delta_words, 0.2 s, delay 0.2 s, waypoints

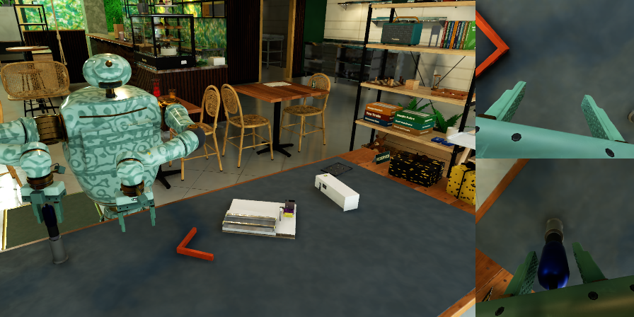R -592 584 901, 0 100 0, 100 0 3, 52. L -326 621 923, 0 100 0, -93 0 -36, 83. Base. Camera 1505, 0 39 92, 100 0 0

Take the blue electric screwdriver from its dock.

R down 3 tipaway 0 close 42 L right 1 down 1 tipaway 0 B500500500
